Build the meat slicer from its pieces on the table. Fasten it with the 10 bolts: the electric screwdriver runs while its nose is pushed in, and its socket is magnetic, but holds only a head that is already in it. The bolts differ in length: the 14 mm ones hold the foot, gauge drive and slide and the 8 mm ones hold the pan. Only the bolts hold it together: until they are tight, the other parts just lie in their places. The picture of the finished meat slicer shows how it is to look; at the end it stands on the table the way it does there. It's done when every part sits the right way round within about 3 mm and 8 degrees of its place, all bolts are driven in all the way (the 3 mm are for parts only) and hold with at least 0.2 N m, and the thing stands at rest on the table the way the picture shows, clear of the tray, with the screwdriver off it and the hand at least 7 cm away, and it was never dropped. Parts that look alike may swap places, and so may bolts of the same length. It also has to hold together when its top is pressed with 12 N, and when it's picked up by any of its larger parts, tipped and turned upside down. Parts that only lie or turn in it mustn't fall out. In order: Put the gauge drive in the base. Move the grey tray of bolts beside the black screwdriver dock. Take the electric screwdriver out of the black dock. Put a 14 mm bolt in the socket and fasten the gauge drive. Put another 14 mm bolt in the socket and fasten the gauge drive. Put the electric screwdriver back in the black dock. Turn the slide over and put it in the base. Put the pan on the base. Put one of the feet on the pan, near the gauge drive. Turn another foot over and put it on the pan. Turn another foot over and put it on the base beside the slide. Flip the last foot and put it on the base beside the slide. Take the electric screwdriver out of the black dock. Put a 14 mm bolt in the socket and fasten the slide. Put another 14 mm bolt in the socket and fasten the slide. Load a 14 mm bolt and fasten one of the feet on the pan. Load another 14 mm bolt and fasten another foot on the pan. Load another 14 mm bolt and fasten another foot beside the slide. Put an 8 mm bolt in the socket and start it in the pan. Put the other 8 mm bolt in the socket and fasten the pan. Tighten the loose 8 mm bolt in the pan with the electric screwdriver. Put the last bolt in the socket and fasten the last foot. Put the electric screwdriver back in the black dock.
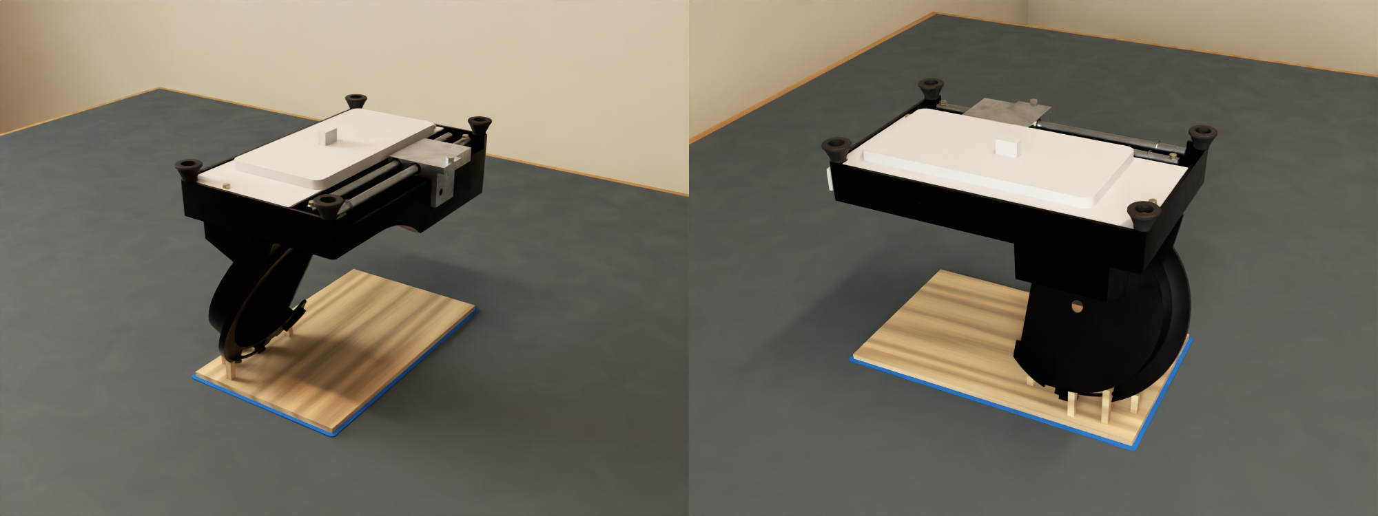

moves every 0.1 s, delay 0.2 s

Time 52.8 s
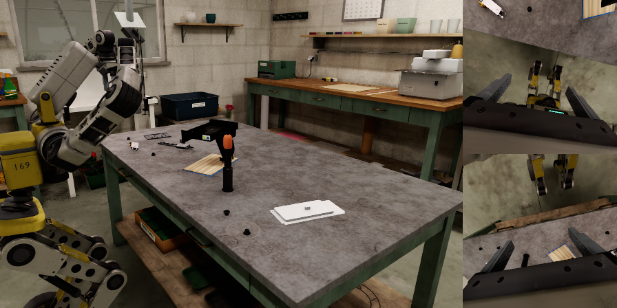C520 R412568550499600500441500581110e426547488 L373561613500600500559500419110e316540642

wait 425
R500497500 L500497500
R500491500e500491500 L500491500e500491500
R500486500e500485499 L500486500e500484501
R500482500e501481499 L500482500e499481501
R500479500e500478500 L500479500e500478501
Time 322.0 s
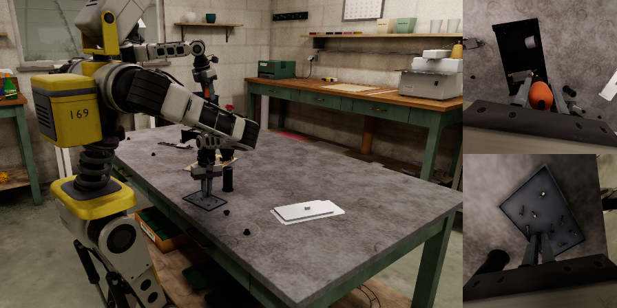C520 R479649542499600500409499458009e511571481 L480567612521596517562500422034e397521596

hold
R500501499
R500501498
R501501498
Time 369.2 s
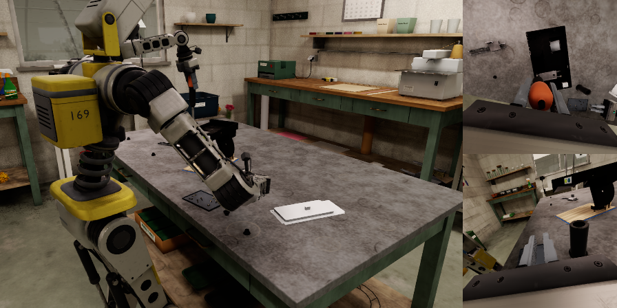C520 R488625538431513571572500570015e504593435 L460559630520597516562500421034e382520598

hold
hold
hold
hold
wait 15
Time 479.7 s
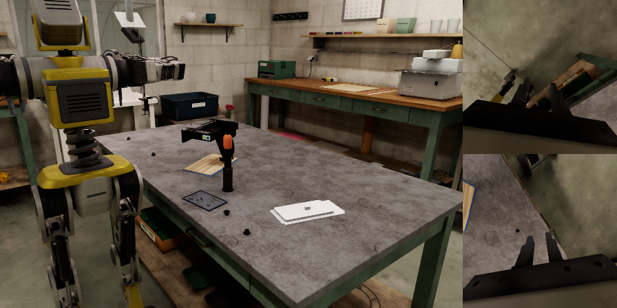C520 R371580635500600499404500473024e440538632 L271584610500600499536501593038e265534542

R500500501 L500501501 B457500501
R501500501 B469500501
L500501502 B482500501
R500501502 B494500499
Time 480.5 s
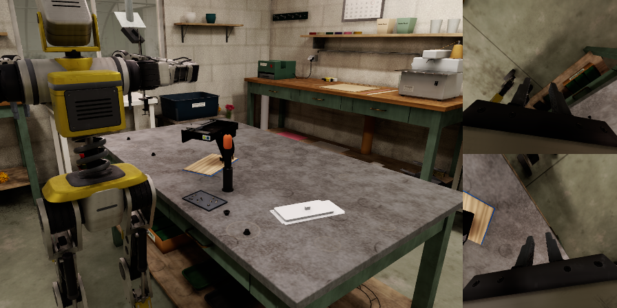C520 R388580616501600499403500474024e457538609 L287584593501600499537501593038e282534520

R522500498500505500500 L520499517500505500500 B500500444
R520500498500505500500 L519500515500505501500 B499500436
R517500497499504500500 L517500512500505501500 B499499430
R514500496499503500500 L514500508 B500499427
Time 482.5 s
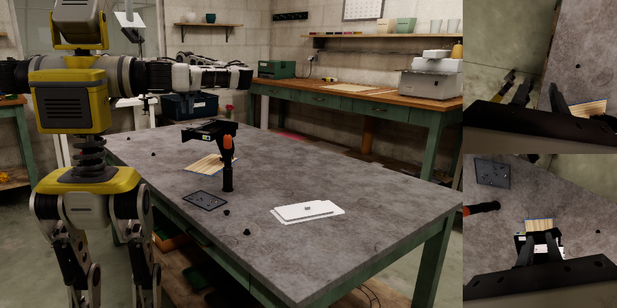C520 R457580598500600499406500534024e510538552 L360584636500600499583501556038e316534580

hold
hold
L500500500
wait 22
R502500500
R507502501500501500500
R515504502500502500500
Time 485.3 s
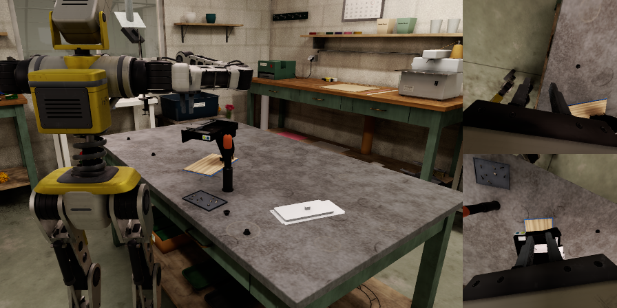C520 R456580598500600499406500534024e510538552 L360584636500600499583501556038e315534580

R525507502500504500500
R534509502500506500500
R542512503500506500500
R546513503500506500500
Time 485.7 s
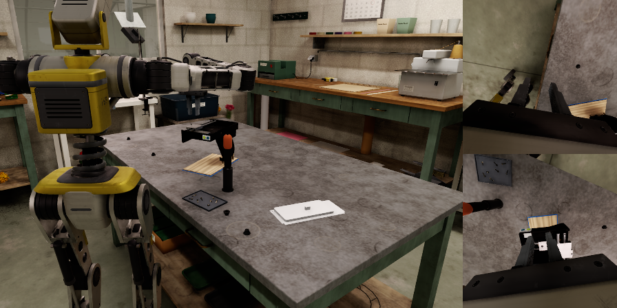C520 R465583599500600499408500538024e512538548 L360584636500600499583501556038e315534580

R546514501500507500500
R546514499500507500500
R545514496500507500500
R545514493501507499500
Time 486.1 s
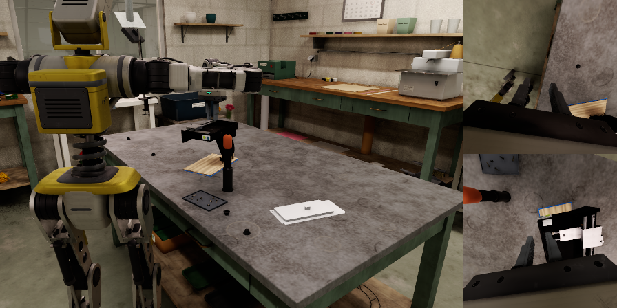C520 R485588599499600499412500548024e518539537 L360584636500600499583501556038e315534580

R545514491501507499500
R545514489500507500504
R544515487500507500500
R543516485500507500500
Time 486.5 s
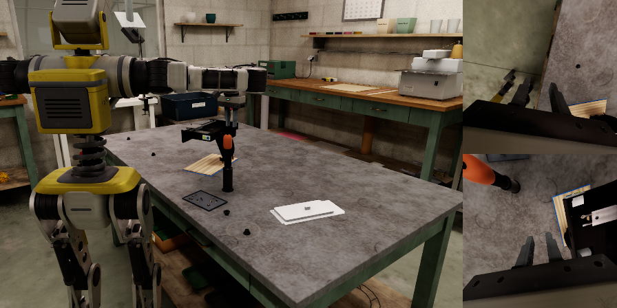C520 R505595596500600500418500557024e521538527 L360584636500600499583501556038e315534580

R541517483500507500497
R539517481500508500500
R538516478500508499500
R536516475500507499500
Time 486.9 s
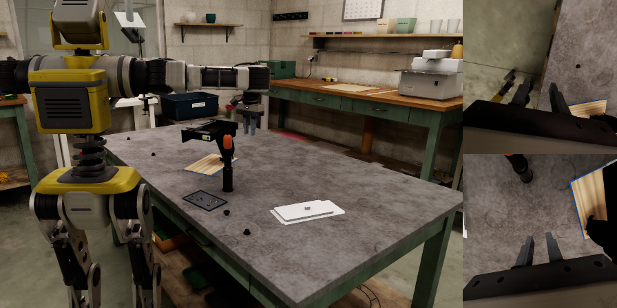C520 R523602589499600500425499566025e522536519 L360584636500600499583501556038e315534580

R535517473500507500500
R534517471500507500500
R532516468500507500500
R529515467500507500500
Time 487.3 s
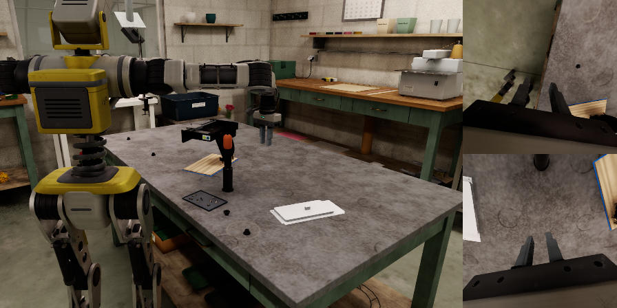C520 R540609578499600500433500574025e523534512 L360584636500600499583501556038e315534580

R527515465500507500500e499496485
R526515463500507500500
R524515461500507500500
R521515459500507499500
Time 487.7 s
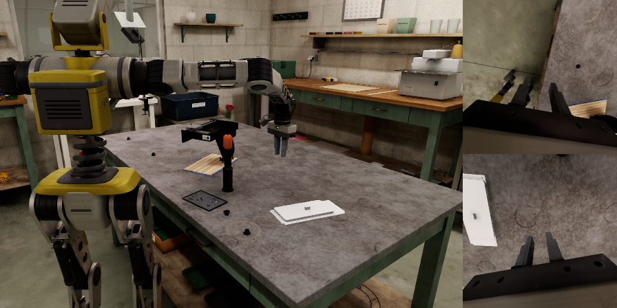C520 R552617563499600500441499581025e523531506 L360584636500600499583501556038e315535580

R519515458500507499500
R518514456500507500500e498497487
R515514457500507500500
R513514457500507500500
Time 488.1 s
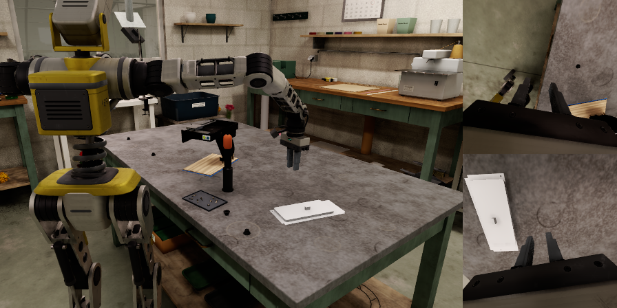C520 R562623545500600500450500587025e522528501 L360584636500600499583501556038e315535580

R512512455500507500500
R511510456500507500500
R508510461500506500500
R505508469500504500500
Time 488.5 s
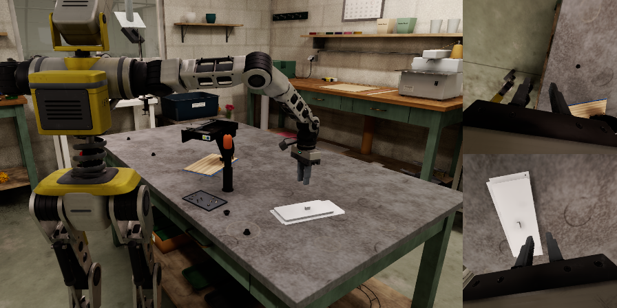C520 R568629525500600501460499592025e521528496 L360584636500600499583501556038e315535580

R503505479500503500500
R502503488
R501501495499501500500
hold
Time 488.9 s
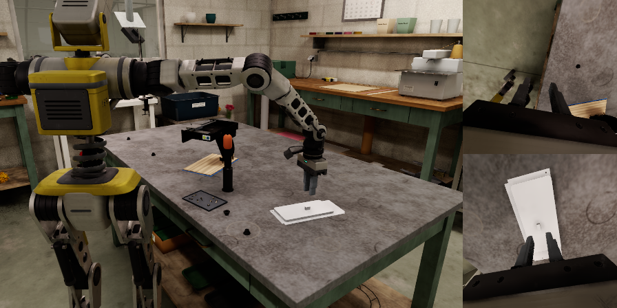C520 R570632513500600501466499594025e521528493 L360584636500600499583501556038e315535580

R500500500
hold
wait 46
Re499503494
Re498507488
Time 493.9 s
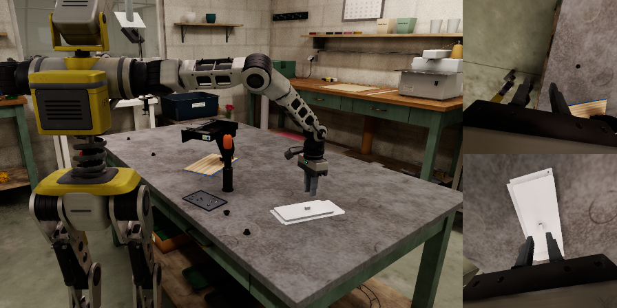C520 R570632512500600500467500594025e521528493 L360584636500600499583501556038e315535580

Re497510486
Re496512485
Re495514484
Re495515485
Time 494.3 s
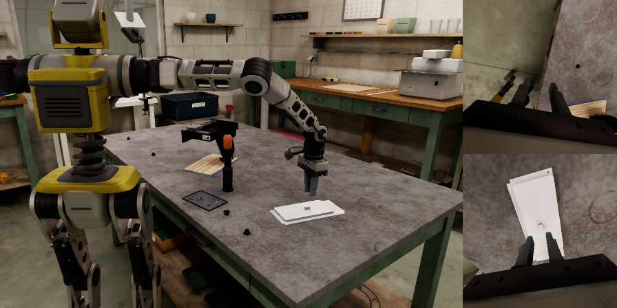C520 R570632512500600500467500594025e520531489 L360584636500600499583501556038e315534580

Re494517486 Le500498500
Re493518487
Re493519489
Re493521490
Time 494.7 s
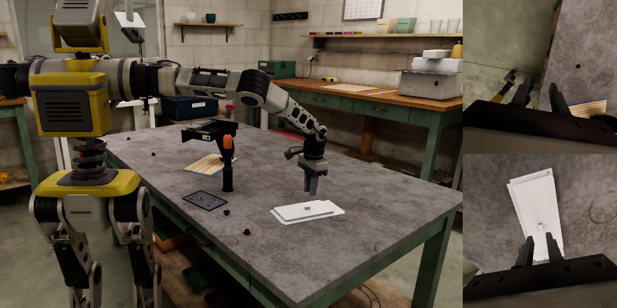C520 R570632512500600500466500594025e518538483 L360584636500600499583501556038e315535580

Re492523490
Re491524493
Re491525496
Re491525498
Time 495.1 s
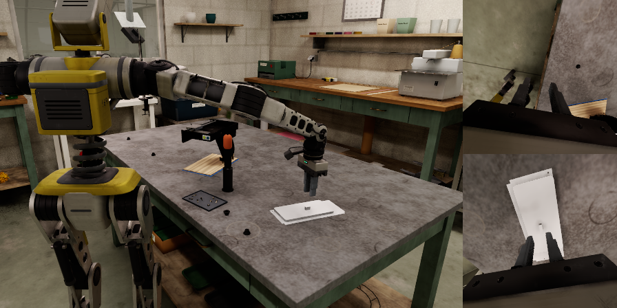C520 R570632512499600500466500594025e514547478 L360584636500600499583501556038e315534580

Re491526500
Re491526502
Re491525504
Re491525507
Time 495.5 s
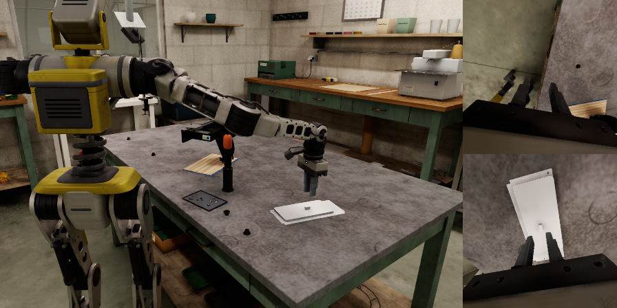C520 R570632513499600500466499594025e510559477 L360584636500600499583501556038e315534580

Re491524510
Re491523512
R500501500500500500500e494517510
hold
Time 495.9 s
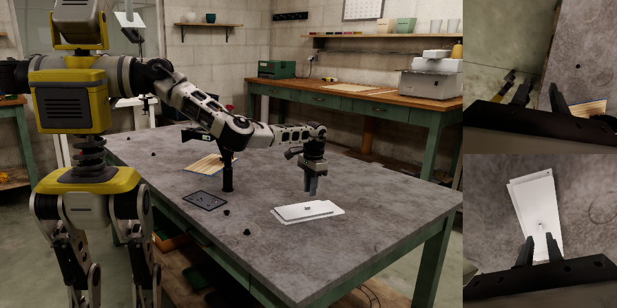C520 R570632513499600500466499594025e506570480 L360584636500600499583501556038e315534580

hold
hold
hold
hold
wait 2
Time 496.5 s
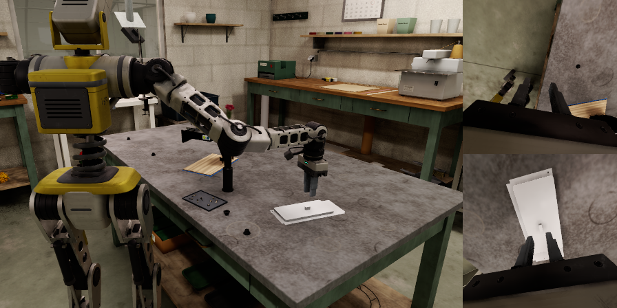C520 R570632513499600500466499594025e505574482 L360584636500600499583501556038e315534580

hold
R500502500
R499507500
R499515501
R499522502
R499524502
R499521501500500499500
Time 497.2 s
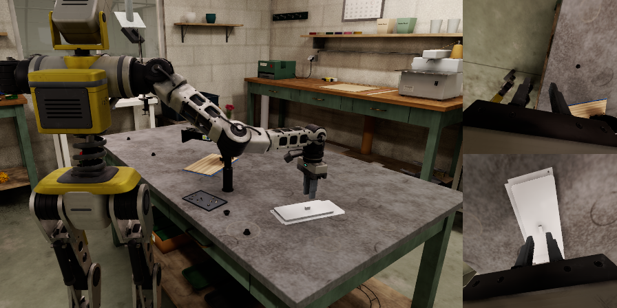C520 R570636513499600500466499594025e505575483 L360584636500600499583501556038e315534580

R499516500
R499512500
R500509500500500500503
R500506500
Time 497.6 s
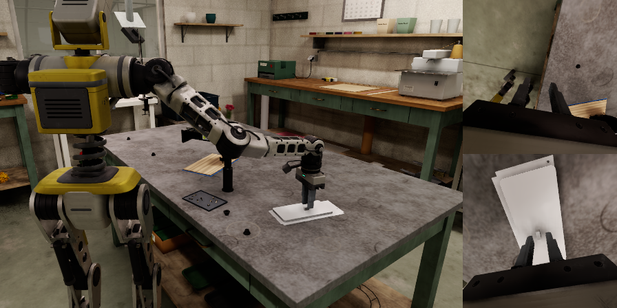C520 R569645513500600500466500594025e504577486 L360584636500600499583501556038e315534580

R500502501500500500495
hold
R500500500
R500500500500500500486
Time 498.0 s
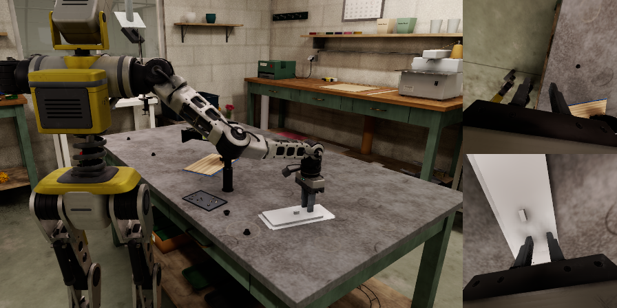C520 R569648513500600500466500594023e504578487 L360584636500600499583501556038e315534580

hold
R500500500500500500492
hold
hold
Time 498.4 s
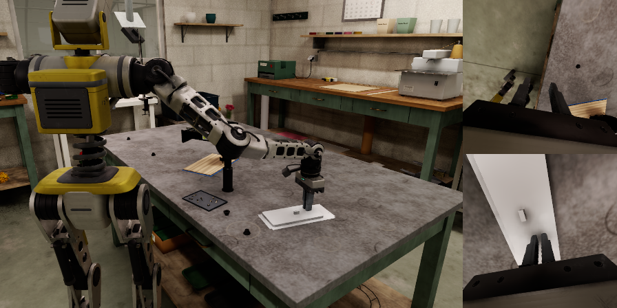C520 R569648513500600500466500594008e504578487 L360584636500600499583501556038e315534580

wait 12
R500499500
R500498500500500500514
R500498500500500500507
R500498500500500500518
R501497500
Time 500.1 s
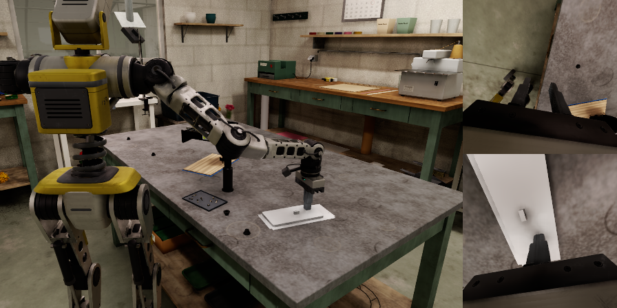C520 R569647513500600500466500594000e504578487 L360584636500600499583501556038e315534580

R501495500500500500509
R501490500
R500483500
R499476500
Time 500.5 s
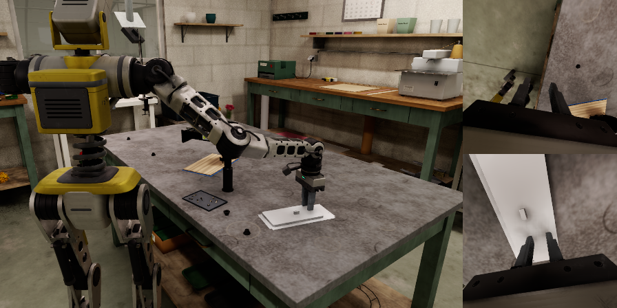C520 R569646513500600500466500594026e504577486 L360584636500600499583501556038e315534580

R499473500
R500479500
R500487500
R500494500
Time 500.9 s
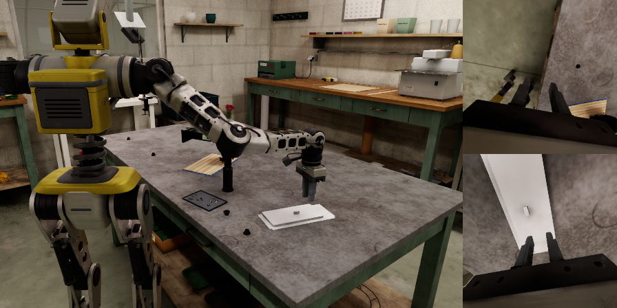C520 R569636513500600500466500594026e504575483 L360584636500600499583501556038e315534580

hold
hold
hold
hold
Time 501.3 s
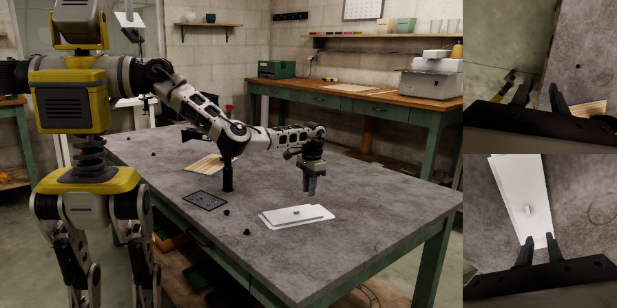C520 R569633513500600500466500594026e505574482 L360584636500600499583501556038e315534580

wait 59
R501502499
R502505496
R504511493
R504518491499501499500
R503522493
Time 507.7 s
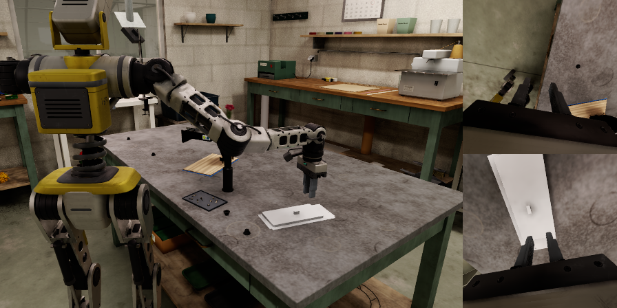C520 R570634512500600500466500594026e505574482 L360584636500600499583501556038e315534580

R502523496
R501519499
R500514499
R500510499500500500503
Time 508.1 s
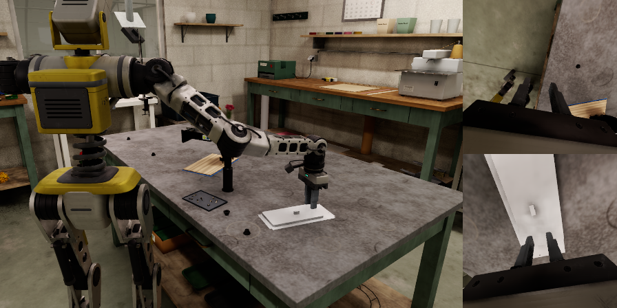C520 R571644510501600499467501594026e505575484 L360584636500600499583501556038e315534580

R500506500
R500503501500500500495
hold
hold
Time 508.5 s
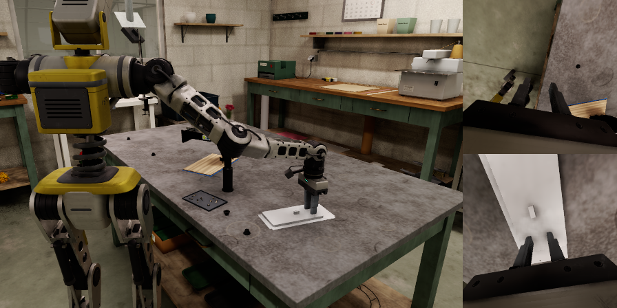C520 R571648510501600499467501594029e505577486 L360584636500600499583501556038e315534580

R500500499500500500486
hold
R500500500
R500500500500500500491
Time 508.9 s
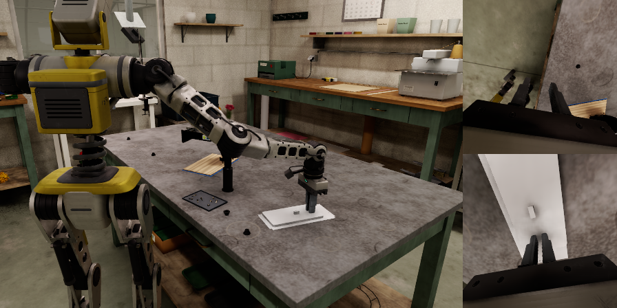C520 R571648510501600499467501594010e505577486 L360584636500600499583501556038e315534580

hold
hold
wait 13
R500499500500500500514
R500497500500500500507
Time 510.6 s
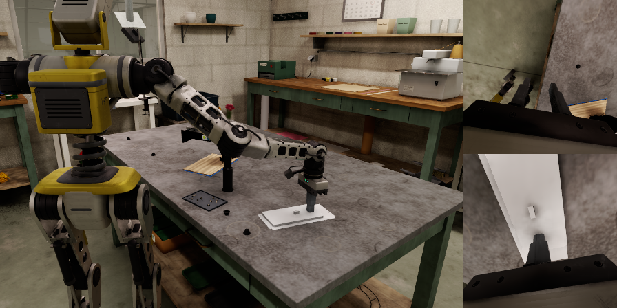C520 R571648510501600499467501594000e505577486 L360584636500600499583501556038e315534580

R500497500500500500504
R500497500
R500495501500500500514
R500490501
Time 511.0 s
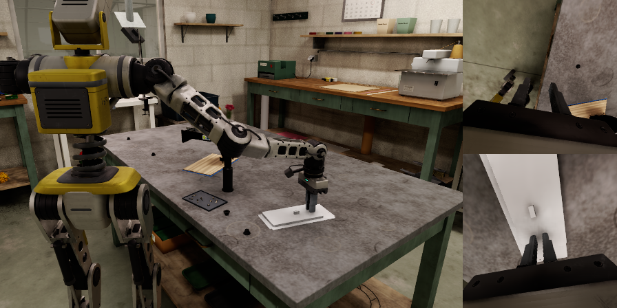C520 R571647510501600499467501594018e505576486 L360584636500600499583501556038e315534580

R499484500e498499496
R499476500
R499473500
R500478500
